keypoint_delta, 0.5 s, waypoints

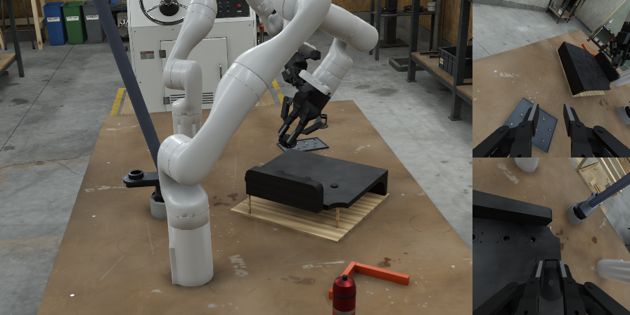R 115 615 1636, -59 80 -11, -70 -44 56, 22. L 203 638 2054, 23 60 -77, -67 -47 -57, 39. Camera 814, -2 38 92, 100 4 0

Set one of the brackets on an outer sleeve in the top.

R432523493546484426570516397 L521484525483565548504526541
